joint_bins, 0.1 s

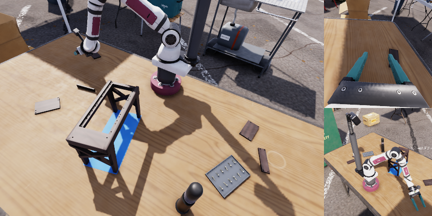R joints 62 48 113 -135 55 -39, 98 -513 85, -29 -80 -53, -95 29 8, 62. Camera 645 293 619, -59 -28 -76, -49 87 7

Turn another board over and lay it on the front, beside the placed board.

140 129 130 116 125 138 198
